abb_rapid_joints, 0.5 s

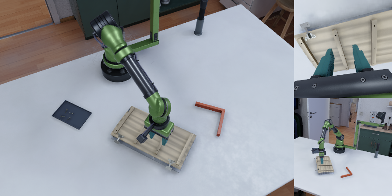R joints 28 40 35 89 -42 70 -129, 467 -22 86, -2 3 -100, -85 -53 0, 44. Camera 854 -260 967, -53 26 -81, 45 90 0
MoveAbsJ [27.8,39.5,35.1,89.2,-42.0,70.3,-128.6], vmax, fine, tool0;
g_MoveTo 44.1;

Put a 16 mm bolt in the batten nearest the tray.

MoveAbsJ [38.5,24.5,31.1,106.4,-29.2,62.2,-105.6], vmax, fine, tool0;
g_MoveTo 40.1;
